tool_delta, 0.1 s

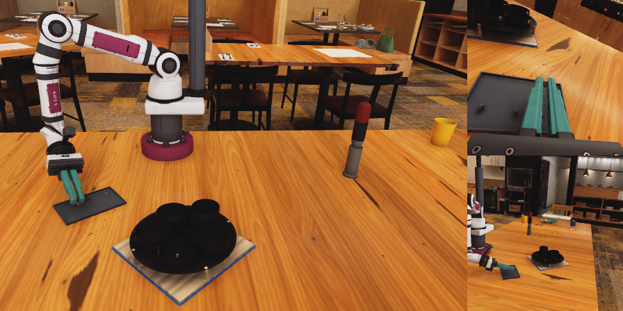R -353 481 720, 51 34 -79, -79 -18 -59, 6. Camera 519, 2 44 90, 100 -4 0

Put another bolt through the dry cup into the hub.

R513492508503493468494
